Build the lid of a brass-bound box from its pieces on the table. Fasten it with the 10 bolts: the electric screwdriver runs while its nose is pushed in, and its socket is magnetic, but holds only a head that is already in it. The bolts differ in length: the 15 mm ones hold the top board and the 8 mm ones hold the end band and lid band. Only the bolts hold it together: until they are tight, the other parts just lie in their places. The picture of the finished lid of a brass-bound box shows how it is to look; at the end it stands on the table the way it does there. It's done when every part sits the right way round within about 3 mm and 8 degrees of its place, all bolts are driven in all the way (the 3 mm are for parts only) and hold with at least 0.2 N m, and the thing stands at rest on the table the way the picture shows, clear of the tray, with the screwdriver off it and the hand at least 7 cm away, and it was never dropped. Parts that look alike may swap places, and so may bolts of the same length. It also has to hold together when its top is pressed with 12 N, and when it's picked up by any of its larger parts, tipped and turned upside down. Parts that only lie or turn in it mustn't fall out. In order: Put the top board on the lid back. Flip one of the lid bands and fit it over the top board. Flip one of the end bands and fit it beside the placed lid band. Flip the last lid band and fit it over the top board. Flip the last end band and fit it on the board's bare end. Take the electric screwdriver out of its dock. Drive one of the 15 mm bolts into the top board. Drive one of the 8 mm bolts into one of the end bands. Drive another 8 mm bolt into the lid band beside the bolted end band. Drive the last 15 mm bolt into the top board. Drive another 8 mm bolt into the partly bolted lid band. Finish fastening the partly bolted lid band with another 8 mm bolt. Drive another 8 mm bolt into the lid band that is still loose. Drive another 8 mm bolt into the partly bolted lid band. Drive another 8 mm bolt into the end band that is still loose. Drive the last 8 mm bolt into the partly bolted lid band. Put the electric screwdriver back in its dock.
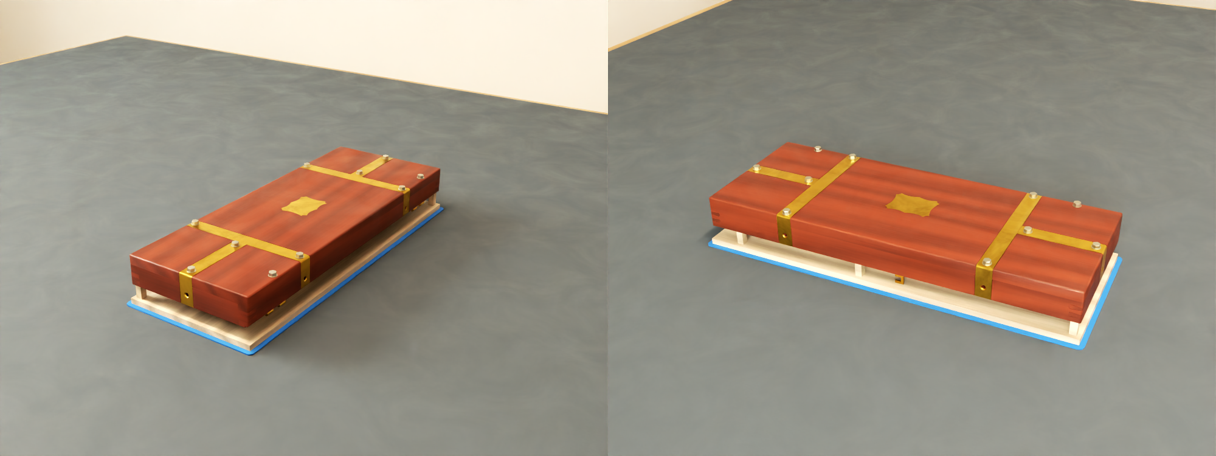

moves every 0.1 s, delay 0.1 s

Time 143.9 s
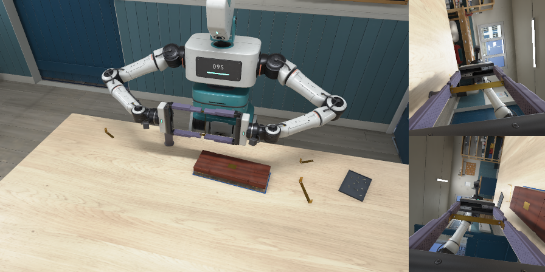C538 R496678495597499474501600500116e390671573 L501679493403499523501400502116e634669509

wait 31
R500500500500500500514
hold
hold
hold
hold
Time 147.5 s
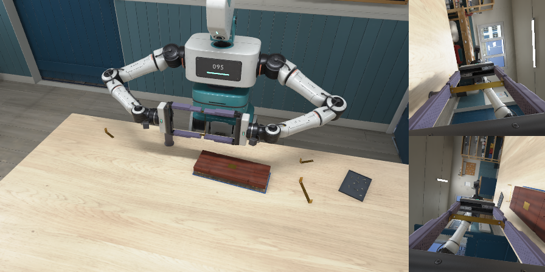C538 R496678495597499474501600500128e390671573 L501679493403499523501400502116e634669509

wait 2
R498500500 L501500500
R496500501 L503500499
R492500502 L506500499
R488501504501500500493 L508501498499500500500
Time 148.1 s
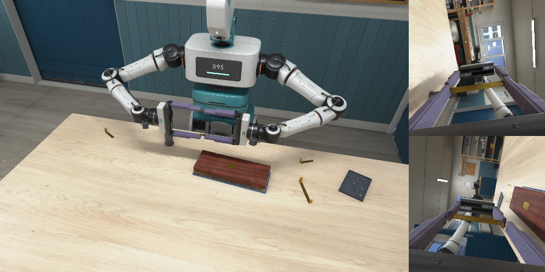C538 R495678495597499474501600500128e390671573 L501679493403499523501400502116e634669509

R480504507502500503500 L508503498496501498500
R472506510503500506481 L508505498492501496500
R465510515506500510500 L506507498488501493500
R460514519508501513484 L504510498484502490500
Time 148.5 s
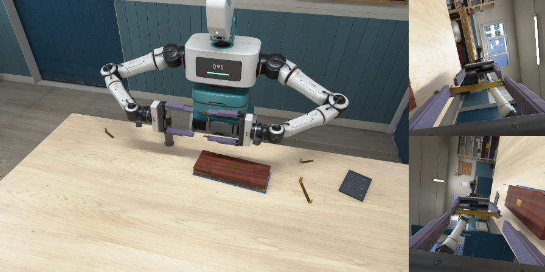C538 R486680498597504474496600502109e387666580 L505680492403503524498400508116e636667511

R454517522510501516500 L502512498480504488500
R451519523511501517484 L500514498477505487500
R450520524511502518500 L500515498477506486500
R450519524511502519484 L500514498477507486500
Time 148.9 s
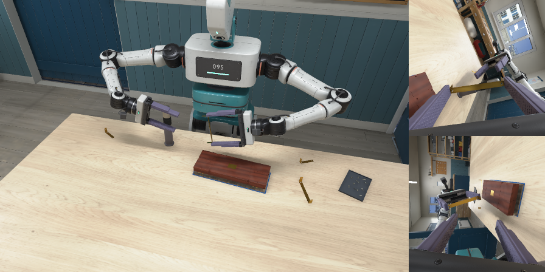C538 R467686507592529475474595517077e385654594 L506685491407527524483409537116e636660508

R449519524512502519500 L501514497478508486500
R448519524511503519485 L501515496479509486500
R448518524511504519500 L502514497479511486500e485480485
R448518524510504519486 L502513498480512486500
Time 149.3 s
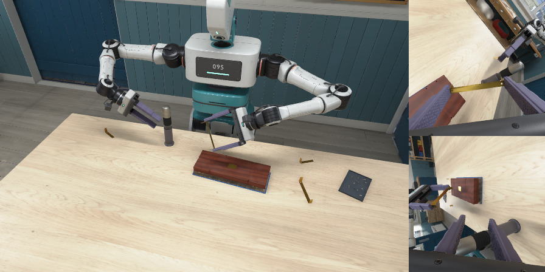C538 R445694518579557478451581533046e386646605 L506691490418553521473431567116e631652503

R447518525510504519500 L502513497481513485500
R446517526510505519492 L503513496482514485500
R446517525509505520500 L503513497483515485500
R446518525509506520500 L503513497484516484500
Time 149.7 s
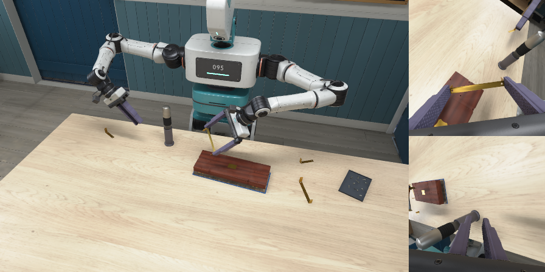C538 R422702528558580483434558548024e389641613 L507697489436575517476460588116e623644496

R446517525508506520500e505493512 L503513497485517484500
R446517525508506520500 L503512497487518484500
R447516525507506520500 L504511497488518484500
R448517525507506519503 L504512496489519483500
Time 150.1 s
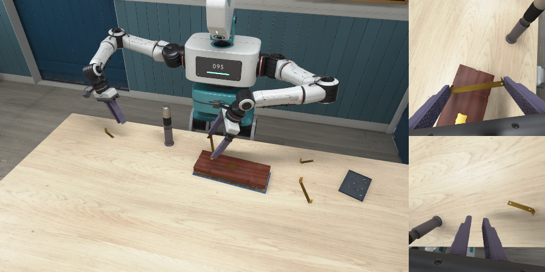C538 R399709539530595489426530560024e391637619 L508702488460591512495485599116e609636489

R454516521505505517500 L503511497490519483500
R462517517504505514500 L503511497492518484500
R475516512503503510500 L503512497494516487500
R485515507502502506497 L503514498495513489500
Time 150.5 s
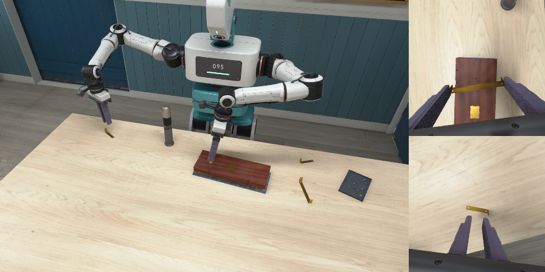C538 R380717548506600496427507568025e393634621 L509707486487599505521497598116e593632485

R493511503501501503500 L502515499496509492500
R498508501 L501514499498505495500
R500504500 L500511500
L500507500
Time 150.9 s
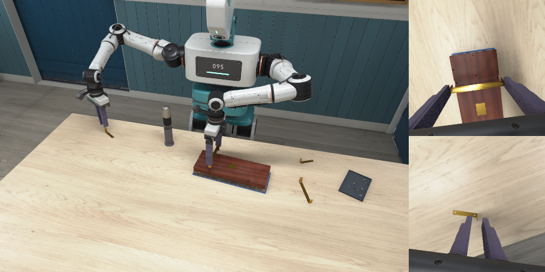C538 R375722550500600498428502569022e393633621 L510713486500600501535499594116e585632484

L500503500
L500501500
hold
hold
hold
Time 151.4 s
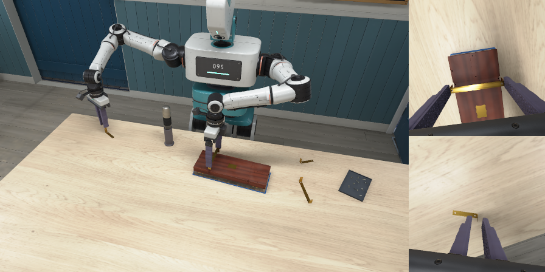C538 R376722550500600498428502569022e393633620 L510715486500600501535499594116e584633484

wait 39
L500501500
L499502500
L499503500
L500503500
L500503500
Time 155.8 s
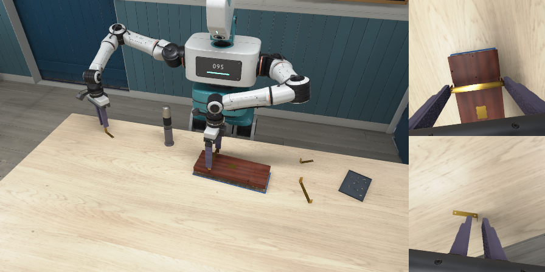C538 R376722550500600498428502569022e393633620 L510716486500600501535499594116e584634484

L500503500
L500503500
L500502500
L500502500
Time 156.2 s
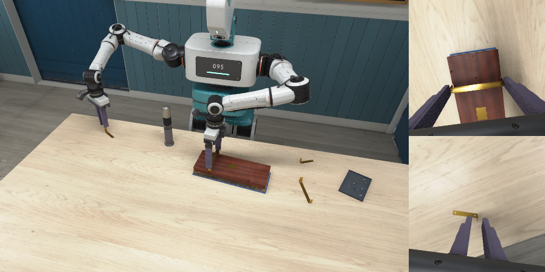C538 R376722550500600498428502569022e393633620 L510718486500600501535499594116e584634484

L500502500
L500502500
L500503500
hold
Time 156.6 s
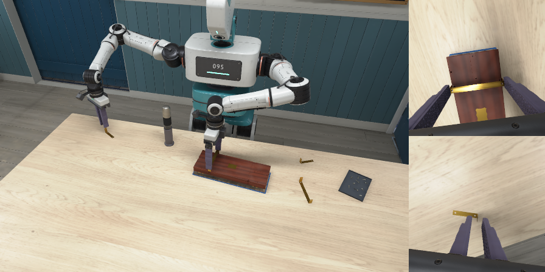C538 R376722550500600498428502569022e393633620 L510718486500600501535499594116e584635484

L500502500
hold
L499501500
L499501500
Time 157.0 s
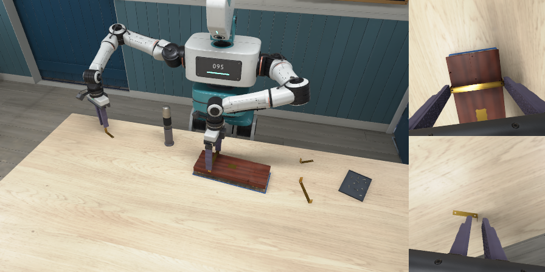C538 R376722550500600498428502569022e393633620 L510719486500600501535499594116e584635484

L500501500
L500502500
L500502500
L500502500
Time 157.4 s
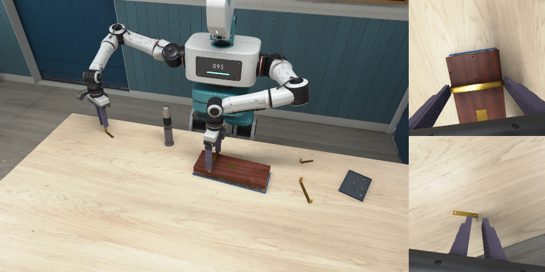C538 R376722550500600498428502569022e393633620 L510720486500600501535499594116e583636484

L500503500
L500504500
L500500500500500500500
hold
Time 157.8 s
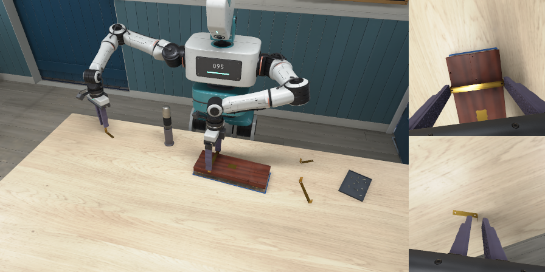C538 R376722550500600498428502569022e393633620 L510720486500600500535500594116e583636484

hold
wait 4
L500499500
hold
L499498499
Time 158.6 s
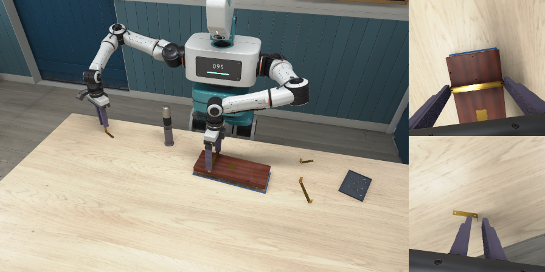C538 R376722550500600498428502569022e393633620 L510720486500600500535500594116e583635484

L499499499
hold
L499501500
L499502500
L499503500
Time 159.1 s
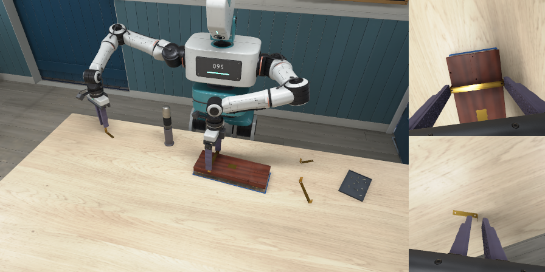C538 R376722550500600498428502569022e393633620 L510720486500600501535499594116e583635484

L500503500
L500504500
hold
L500500500
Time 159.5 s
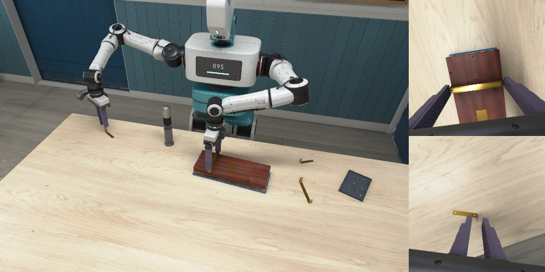C538 R376722550500600498428502569022e393633620 L510720486500600500535500594116e583636484

hold
hold
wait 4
L500499500
hold
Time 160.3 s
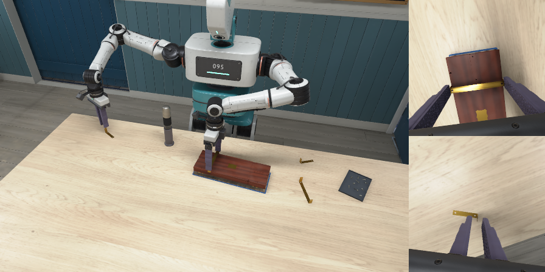C538 R376722550500600498428502569022e393633620 L510720486500600500535500594116e583636484

L499499499
hold
hold
L499501500
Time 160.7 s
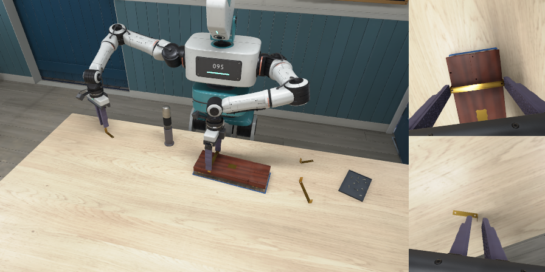C538 R376722550500600498428502569022e393633620 L510720486500600501535499594116e583636484

L499502500
L500503500
L500500500500500500500
hold
hold
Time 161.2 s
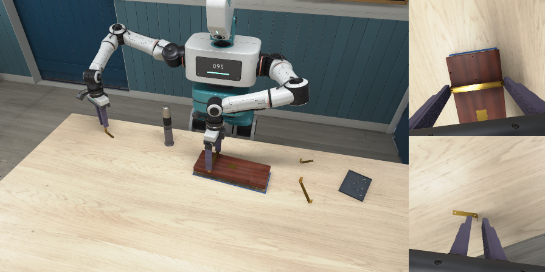C538 R376722550500600498428502569022e393633620 L510720486500600500535500594116e583636483

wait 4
L500499500
L501499500
L501499500
hold
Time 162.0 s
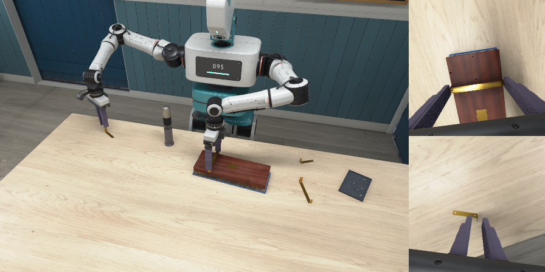C538 R376722550500600498428502569022e393633620 L510720486500600500535499594116e583635484

hold
L500501500
L500502500
L500503500
L500503500
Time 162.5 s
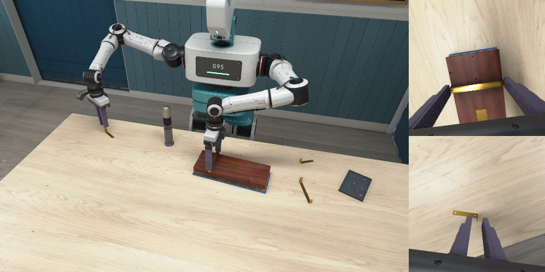C538 R376722550500600498428502569022e393633620 L510720486500600500535499594116e583636483

hold
L500502500
hold
hold
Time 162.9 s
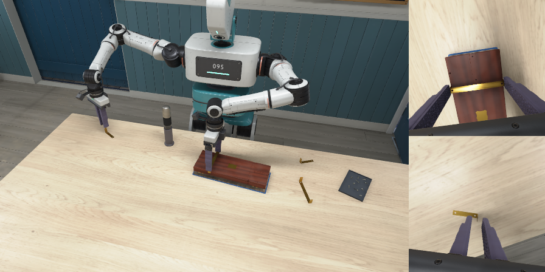C538 R376722550500600498428502569022e393633620 L510721486500600500535499594116e583636483

hold
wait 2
Le505520498
L500501500
hold
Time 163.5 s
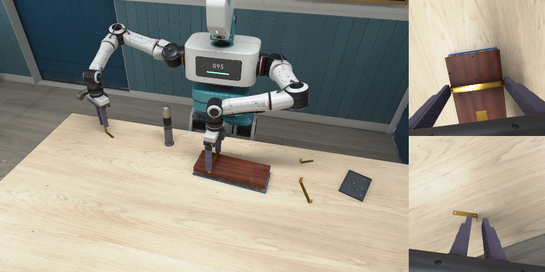C538 R376722550500600498428502569022e393633620 L510721486500600500535499594116e584640483

L500502500
L500503500
L500503500
L500503500
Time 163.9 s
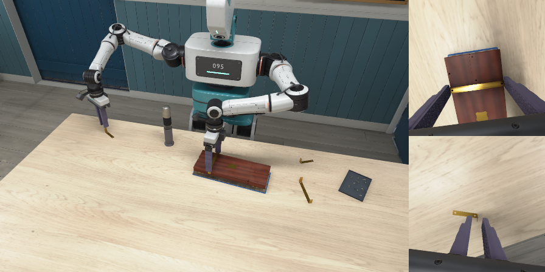C538 R376722550500600498428502569022e393633620 L510722486500600500535499594116e584642483

L500502500500500500514
L500500500500500500509
L500500500
hold
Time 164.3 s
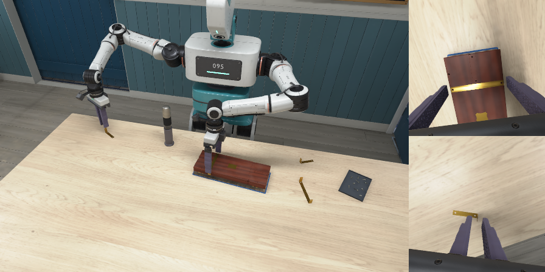C538 R376722550500600498428502569022e393633620 L510723486500600501535499594128e584642483

hold
hold
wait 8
Le503513500
hold
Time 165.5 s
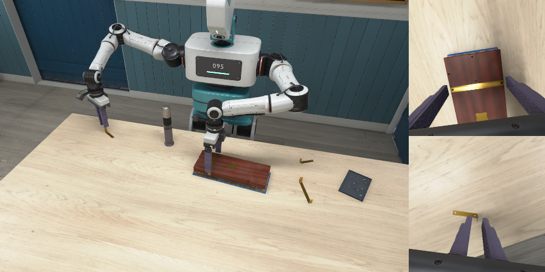C538 R376722550500600498428502569022e393633620 L510723486500600500535500594125e584642483

hold
hold
hold
hold
hold
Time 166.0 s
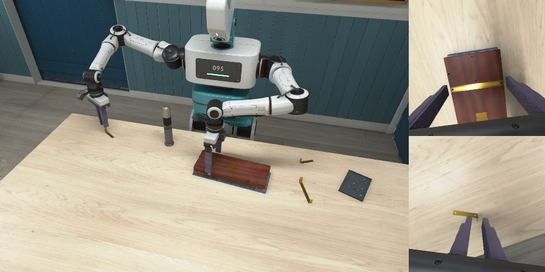C538 R376722550500600498428502569022e393635621 L510723486500600500535499594125e585645483

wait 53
R500501500
R500503500
R500507501
R499512501
R499514500
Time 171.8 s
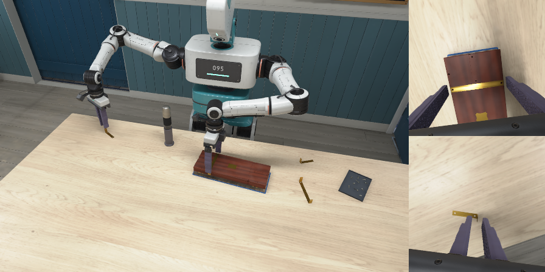C538 R376723550500600498428501569022e393635621 L510723486500600500535499594125e585645483

R500513500
R500511500
R500507500
R500503500500500501478
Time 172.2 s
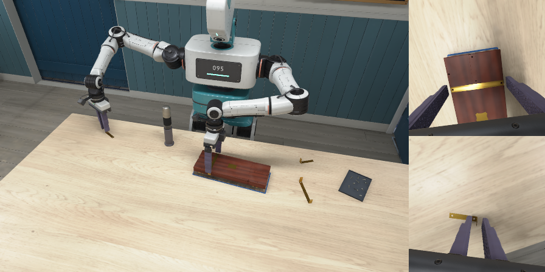C538 R375729550500600498428502569022e392636619 L510723486500600500535499594125e585645483

hold
hold
hold
hold
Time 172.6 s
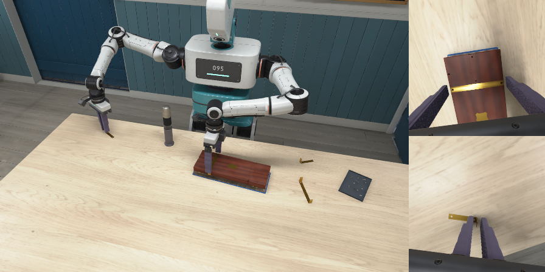C538 R375730550499600498428501569005e392636619 L510723486500600500535499594125e585645483

hold
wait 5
Re500482492
hold
R500501500
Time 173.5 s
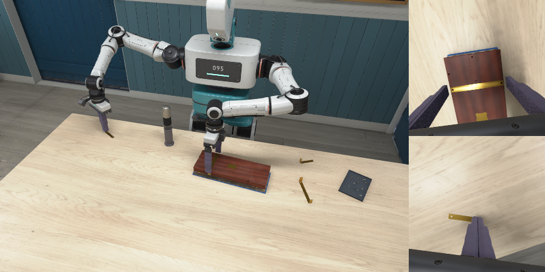C538 R375730550499600498428501569000e392633618 L510723486500600500535499594125e585645483

hold
hold
hold
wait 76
R500499500 L500498500
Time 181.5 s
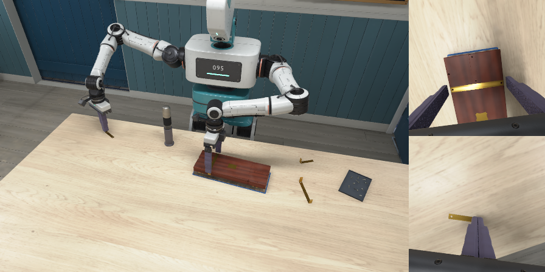C538 R375730550499600498428501569000e392632617 L510723486500600500535499594125e585645483

R500497500 L500496500
R500492500 L500492500
R500487500 L500487500500499501496
R503482498499499499500 L500483500501497502500
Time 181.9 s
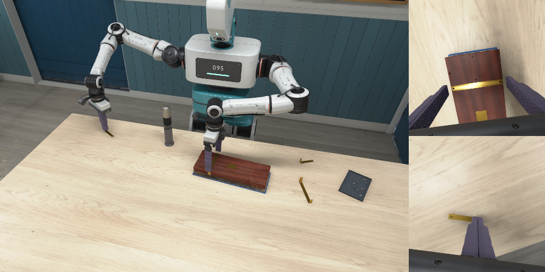C538 R375728551499600498428501569000e392631617 L510720486500600500535500594125e585644483

R507479495499498497500 L500481500502495503488
R515478490499495494500 L500481499503491505500
R524479485498493491500 L499481498504486508489
R534480478496490489500 L499483498505482511500
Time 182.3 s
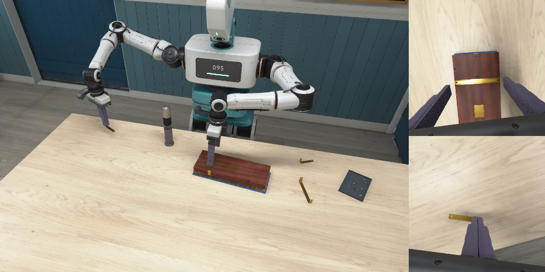C538 R380718547506600496425507565000e393630619 L510712485493600503524498597103e589642483

R542481472494487486500 L499485497507479512489
R547482470493486484500 L499486497508477513500
R548483469492486483500 L499486496509477513489
R548483469491486483500 L499486496511478513500
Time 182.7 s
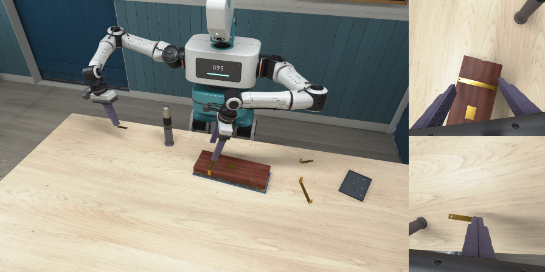C538 R398710536528596490417529548000e391635616 L510705484473596508493490599081e601643486

R547482468490486484500 L499485497512479512489
R547481468489487484500 L499485497513479512500
R547481468488488484500 L499485497514480512489
R547480468487488485500 L499485496515481511500
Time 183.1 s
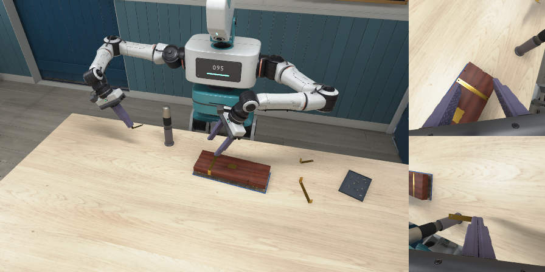C538 R419702522552584485420554525000e387643608 L509698482452587513466468588059e613647490

R546480468487489485500 L499485496516481511489
R546481468486489485500 L499484496517481511500
R546482469485490485500 L500484497519483511490
R546481470485491485500 L500483497519484511500
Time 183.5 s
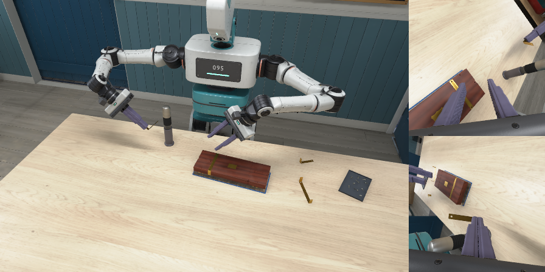C538 R439693509572566481432573498000e385653597 L509691481434574516451442565038e622650495

R545479469484492485500 L500483496520484510492
R545478469483493485500 L500484496521485510500
R545479469483494485500 L500484496522487510496
R545479469482494486500e509525469 L500483497522488510500
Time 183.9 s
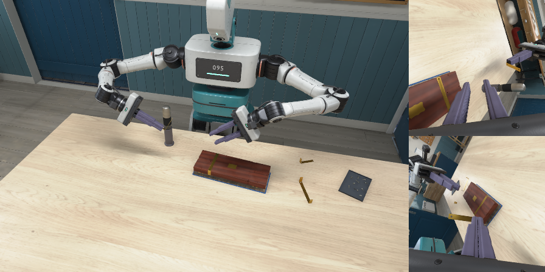C538 R459685496587543477452583472000e386663584 L509684479420557520450419531025e628654500

R544479469482495486500 L501483496523489510500e509504509
R543479470482497486500 L501483496524490509500
R542479470482498486500 L501483496524491509500
R538482473484498488500 L501483496524492509500
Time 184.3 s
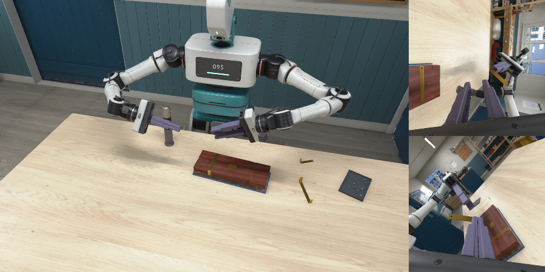C538 R478676483595517476472580447000e392674570 L510677477410537522461408492025e632656504

R531485478487499490500 L501482496525494509500
R522489484490500493500 L501482496525495509500
R514493490493501495500 L501483496524496509500
R507497495 L498485497522497508500
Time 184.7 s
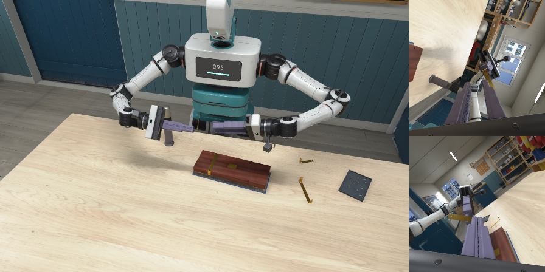C538 R490670474597500476483572432000e401685559 L510670475404515523475414454025e633660506

R503499498499500499500 L494488499518498507500
L491491501513499505500
L490494502508499503500
L491497502504499501500
